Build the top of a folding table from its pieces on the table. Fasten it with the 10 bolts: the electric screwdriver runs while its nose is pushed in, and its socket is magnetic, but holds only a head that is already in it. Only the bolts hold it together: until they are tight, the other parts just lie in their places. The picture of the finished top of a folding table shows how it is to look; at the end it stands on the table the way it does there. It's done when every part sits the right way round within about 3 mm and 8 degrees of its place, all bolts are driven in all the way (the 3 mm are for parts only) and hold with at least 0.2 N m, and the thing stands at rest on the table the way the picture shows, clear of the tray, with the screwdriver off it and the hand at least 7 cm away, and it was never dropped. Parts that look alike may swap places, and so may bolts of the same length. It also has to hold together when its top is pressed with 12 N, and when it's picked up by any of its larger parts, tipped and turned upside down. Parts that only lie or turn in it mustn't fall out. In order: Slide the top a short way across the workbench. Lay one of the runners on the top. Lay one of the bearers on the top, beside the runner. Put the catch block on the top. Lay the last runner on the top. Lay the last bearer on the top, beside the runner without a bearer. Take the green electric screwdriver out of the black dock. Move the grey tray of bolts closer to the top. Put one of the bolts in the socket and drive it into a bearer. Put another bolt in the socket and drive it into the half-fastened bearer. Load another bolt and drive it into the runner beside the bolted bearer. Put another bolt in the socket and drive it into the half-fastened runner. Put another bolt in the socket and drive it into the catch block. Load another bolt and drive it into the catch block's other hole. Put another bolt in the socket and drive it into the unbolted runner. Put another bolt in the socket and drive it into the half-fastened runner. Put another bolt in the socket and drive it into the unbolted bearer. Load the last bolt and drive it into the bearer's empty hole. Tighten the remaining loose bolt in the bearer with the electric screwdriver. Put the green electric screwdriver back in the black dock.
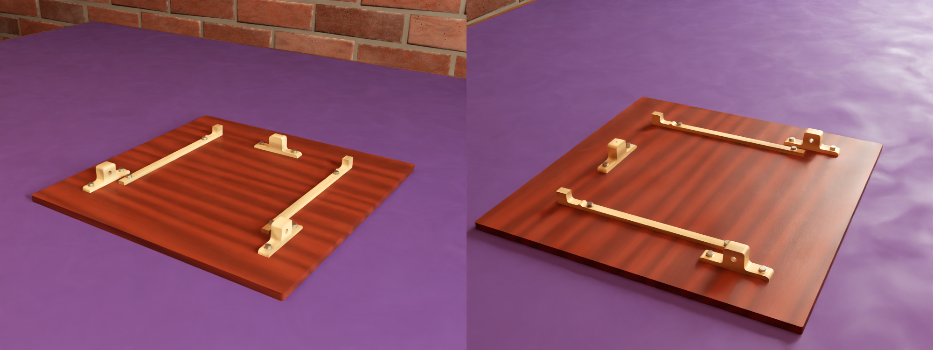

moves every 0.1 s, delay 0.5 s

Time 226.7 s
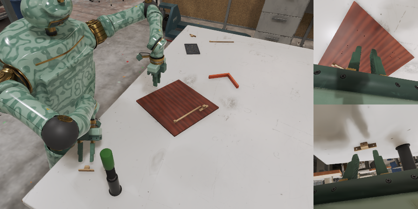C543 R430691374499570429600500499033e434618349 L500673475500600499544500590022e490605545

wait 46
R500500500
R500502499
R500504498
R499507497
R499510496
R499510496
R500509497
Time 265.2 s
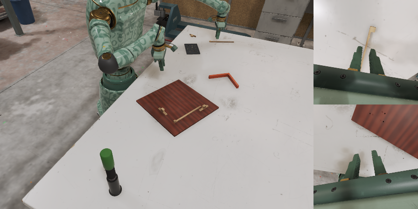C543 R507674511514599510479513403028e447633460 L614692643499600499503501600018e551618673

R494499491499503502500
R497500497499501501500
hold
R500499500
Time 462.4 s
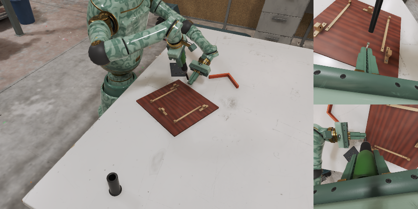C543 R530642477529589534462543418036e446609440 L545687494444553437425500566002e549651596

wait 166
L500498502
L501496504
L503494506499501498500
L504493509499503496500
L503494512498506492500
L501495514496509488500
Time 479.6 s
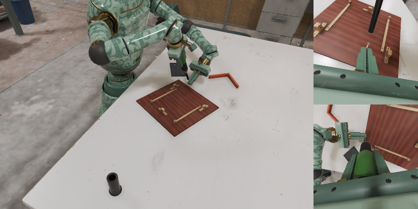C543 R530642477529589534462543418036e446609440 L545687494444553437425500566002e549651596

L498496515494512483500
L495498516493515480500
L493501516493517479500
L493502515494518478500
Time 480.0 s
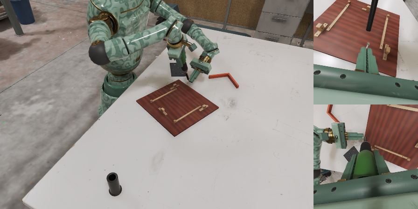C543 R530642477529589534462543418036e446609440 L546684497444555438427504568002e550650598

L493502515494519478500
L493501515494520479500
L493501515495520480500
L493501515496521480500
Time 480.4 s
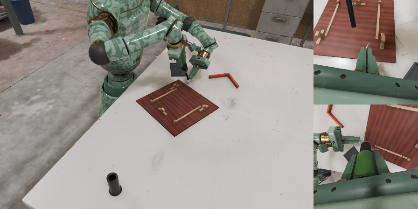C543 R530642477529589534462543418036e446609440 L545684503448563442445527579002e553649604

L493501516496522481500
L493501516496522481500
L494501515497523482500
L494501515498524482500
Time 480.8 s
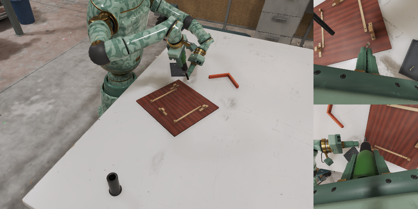C543 R530642477529589534462543418036e446609440 L543685510455574450481547586002e554648608

R499498500 L493501515498524483500
L493501516498524484500
L494500516499525485500
L494500516500525485500
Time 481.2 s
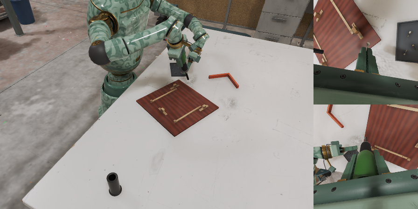C543 R530642477529589534462543418036e446609440 L540686516463583458524552582002e555647611

L494500516501525486500
L494501516502526487500
L494501515502527488500
L493501515502527488500
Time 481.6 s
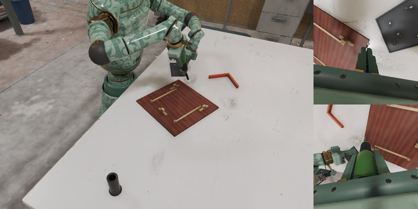C543 R530642477529589534462543418036e446609440 L538686523471590467563544564002e556645612

L493500516503526488500
L494500516504527489500
L494500516504528490500e501497496
L494501516505527491500
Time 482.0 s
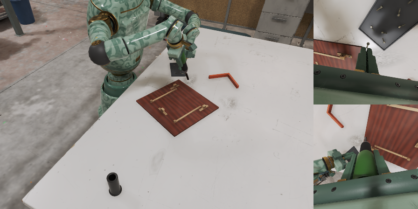C543 R530642477529589534462543418036e446609440 L536687529480595478590527535002e557642613

L494503515505524493500
L495506512505521494500
L495511510504517495500
L496515507503512497500
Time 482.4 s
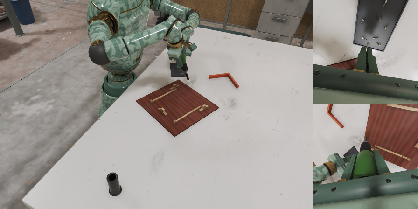C543 R530642477529589534462543418036e446609440 L533687536489599488599510496002e558639612

L498518504502506498500
L499518502500502499500
L499514501e495515503
L500510501
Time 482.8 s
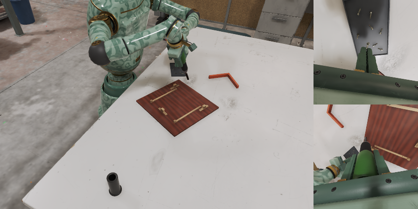C543 R530641477529589534462543418036e447609439 L531689541497600498593502463002e558639611

L500506500500500500500
hold
L499500500
L499500500500500500515
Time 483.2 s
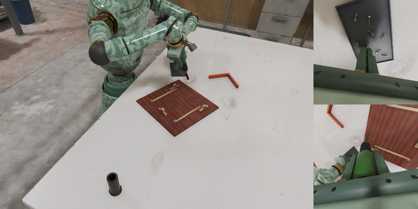C543 R530642477529589534462543418036e447609439 L530697543500600500590500455002e557643610

L499500500500500500507
hold
hold
hold
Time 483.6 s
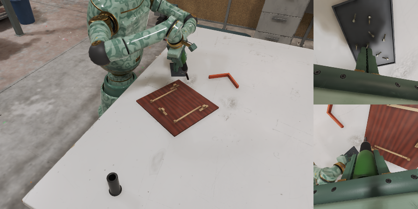C543 R530642477529589534462543418036e447609439 L530699543499600500589500455002e556647611

L500497501
L500494501
L501491503
L502488504
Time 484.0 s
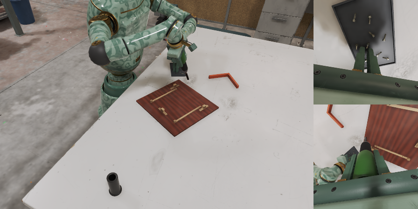C543 R530642477529589534462543418036e447609439 L530699543499600500589500455007e555647611

L502489505
L501492504
L500496502
hold
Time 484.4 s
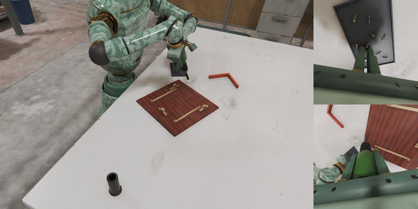C543 R530642477529589534462543418036e447609439 L530698543499600500589500455007e556646611

hold
hold
hold
hold
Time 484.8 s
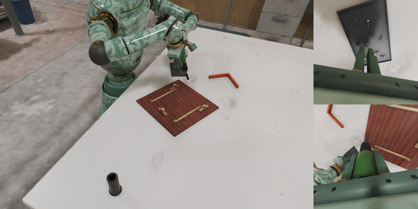C543 R530642477529589534462543418036e447609439 L531694545499600500589500455007e557643612

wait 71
L500502501500501500500
L499504501
L499508501500502500500
L499510500500503500500
L500510500
L500507500
L500505500
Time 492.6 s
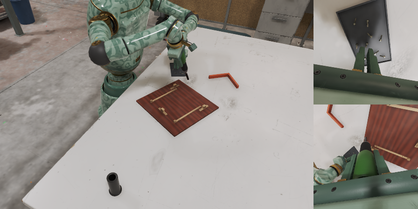C543 R530642477529589534462543418036e447609439 L531695545499600500589501455007e557643612

L499503500
hold
L499502501500501500500
L499502501500501500503
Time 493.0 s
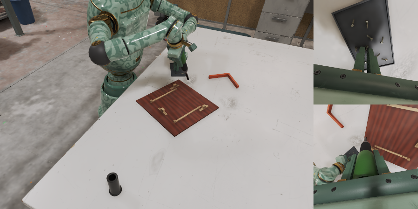C543 R530642477529589534462543418036e447609439 L531699545499600500588501452007e556646613

L499502501500500500503
L500502500500500500490
hold
hold
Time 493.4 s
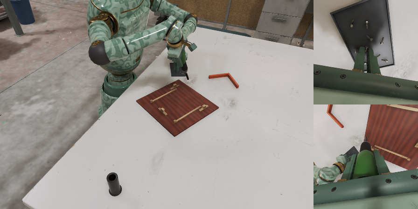C543 R530642477529589534462543418036e447609440 L531699544500600500588500452007e556646613

hold
hold
hold
hold
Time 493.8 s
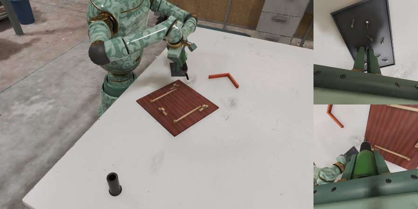C543 R530642477529589534462543418036e447609439 L531699545500600500588500452002e556646613

hold
hold
hold
hold
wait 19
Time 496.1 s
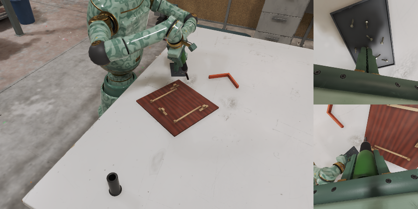C543 R530641477529589534462543418036e447609439 L531699545500600500588500452002e556646613

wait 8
L499500500500499500500
L499496500500495500500
L499488500500488500500
L500481499499480501500
L501477497499470503500e505482500
L503477492498461506500
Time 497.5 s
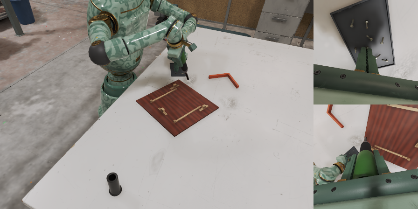C543 R530641477529589534462543418036e447609439 L531699544500600500588500452002e556646613

L505480485496454509500
L506485478495451513500
L508491472493451517500e499506503
L510495468493452520500
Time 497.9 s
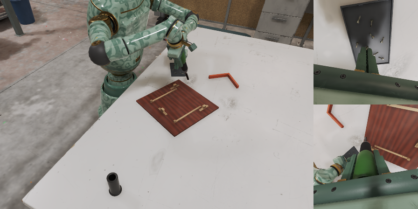C543 R530641477529589534462543418036e447609439 L531694544499600499596501473002e557642612

L511497467495454523500
L512497466497454526500
L511497466498456528500
L511496466500457531500
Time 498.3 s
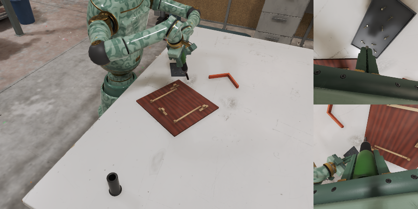C543 R530642477529589534462543418036e446609440 L534686537487599489591516539002e559636612

L511496467503459534500
L511496467505461535500
L511497468507464537500
L510498470507469535500
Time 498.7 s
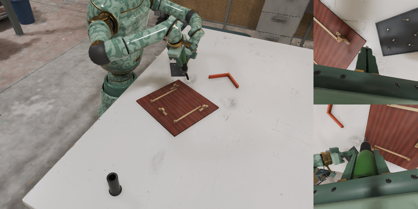C543 R530642477529589534462543418036e446609440 L538685522468589469536542584002e558640612

L507501472506475530500
L503505476505482524500
R499497500 L498507482503489516500
L496507488502494508500
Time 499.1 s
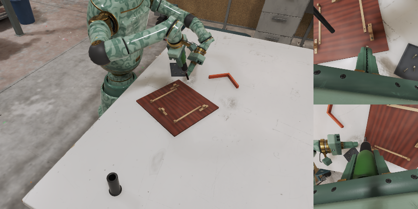C543 R530642477529590534462543418036e446609440 L543684508452572450462535586002e555645608

R499497500 L496505494501497503500
L497504498
R499499501
R499500501 L498500500
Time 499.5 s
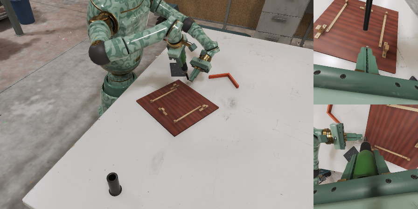C543 R530642477529590534462543418036e446609440 L546684497444555438428504569002e551648599

hold
hold
hold
R500498501
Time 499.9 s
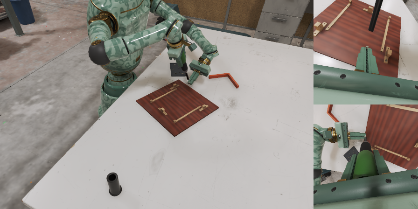C543 R530641477529589534462543418036e446608440 L545687494444553437425499566002e549650596

hold
hold
hold
hold
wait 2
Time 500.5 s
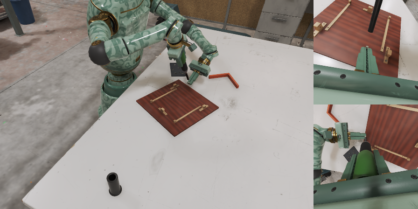C543 R530642477529589534462543418036e446609440 L545687494444553437425499566002e549650596

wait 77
R499500501
R500503503
R501507505
R503511506
R503512507
R502510506
R502508504
R502506503
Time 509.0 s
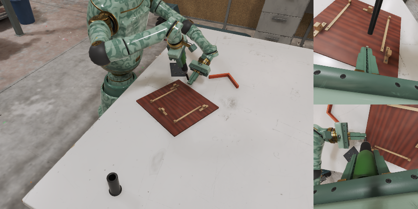C543 R531643478529589534462543418036e447609440 L544687494444553437425500566002e549650596

R501505503 L500498500
R501505503
R501504502
R500503502
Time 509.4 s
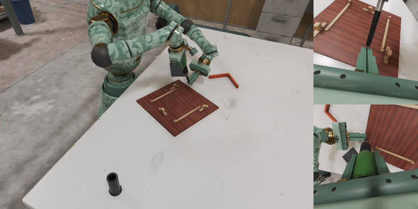C543 R532648480529589534462543418036e448611440 L545687494444553437425499566002e549650596

hold
hold
R499499501
R498496500
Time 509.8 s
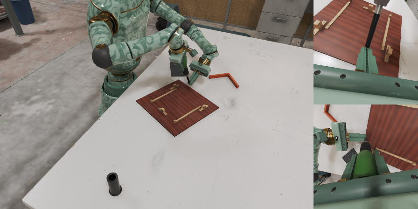C543 R533650481530589534462544418036e449612440 L545688495444554437425499566001e549650596

R498496500 L498496499
hold
R499499501501500500500
hold
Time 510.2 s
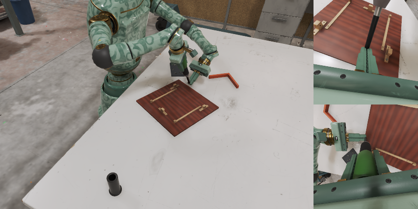C543 R533650481530589534462543418036e449612440 L545687495444554437425499566002e549650596

hold
hold
hold
hold
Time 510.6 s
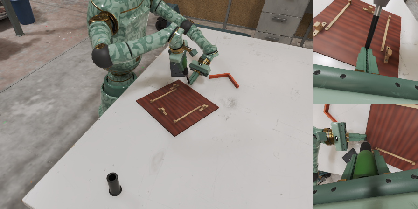C543 R533650481530589534462543418036e449612440 L545687494444553437425500566002e549650596

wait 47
L499499500500500500514
L499499500500500500507
hold
L500500501499500500497
L500499501
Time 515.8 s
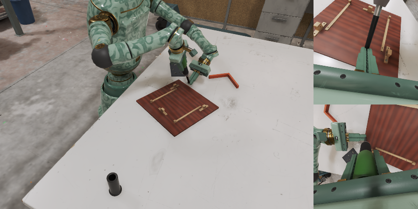C543 R533650481530589534462543418036e448612440 L545687494444553437425500566002e549650596

R499496500 L501498502
R497494499 L502496505500501499500
R496492499499500501500 L502495511501502496500
R494491501496500503500 L501495518502505490500
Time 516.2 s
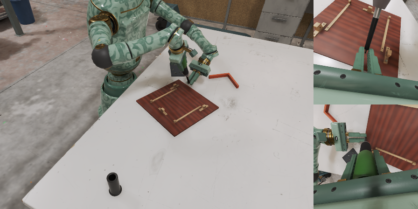C543 R533650481530589534462544418036e449612440 L544687494444553437425500566009e549650596

R491491504493500506500 L499496526503510483500
R490491512492500507500 L493498531504516476506
R489495518490500509500 L487501536505521470500
R488497521489500510500 L484503540507526466500
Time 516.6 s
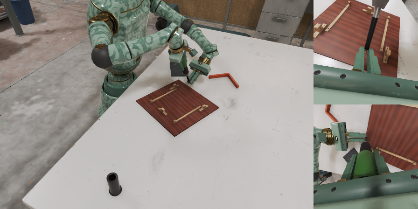C543 R532649481530589535463545419036e448612440 L545685495444553437426501567009e549650597

R487498523488500511500 L483505542510530466500
R487499522488500510500 L483505542513532467500
R488502518490500509500 L484505541514532471500
R490504515492500507500 L486507537514530475500
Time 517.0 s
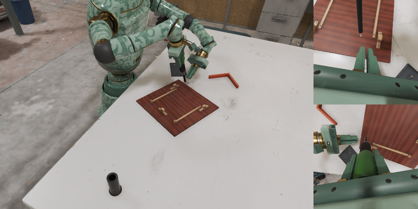C543 R529646484522594526459533415036e451608441 L543685506452571449441517579006e554645604

R493504511494500505500 L488509530513525481500
R496504507497500503500 L491511522511519486500
R498503503 L494511514508512492500e498500490
R499503501 L496510507505506496500
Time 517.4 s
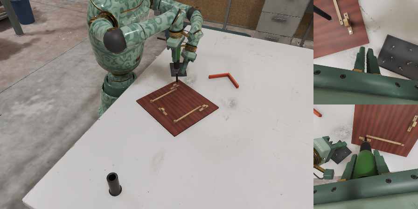C543 R524646493507599508455511411036e461599446 L536687524477595477491521597006e559634608

L498507503
L499504501
L499502501500501500500
hold
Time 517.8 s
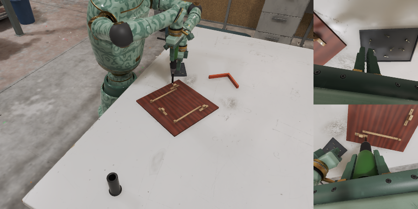C543 R522649497500600501455501411036e466595449 L532691535498600497526503596006e559627604

R499498501499500501500 L499499500500500500500
R499498501 L499499500
hold
hold
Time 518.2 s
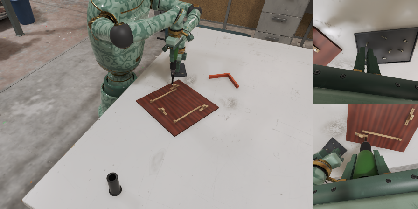C543 R522650497500600502455501411036e467596449 L532694536500600500529500596006e559629603

hold
hold
hold
hold
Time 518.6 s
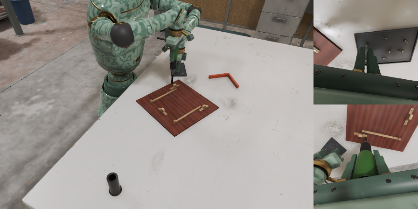C543 R521650497499600501455500411036e467595450 L532694536500600500530500595006e559629603

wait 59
R500501501 L500501500
R499506501 L500503500
R499509501 L499507501
R499508501 L499510501
R499506501 L499510500
R499504500 L499508500
R499502500 L499505500
L500502500
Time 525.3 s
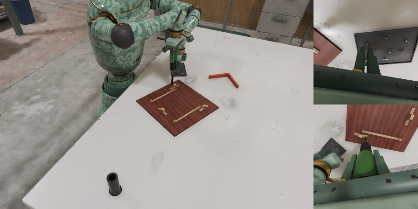C543 R521652497499600501455500411036e467596450 L532695536500600500530500595006e559629602

R500500501 L500501501
L500500501500500500504
R500501500 L500500500500500500504
R499501500 L500500500500500500497
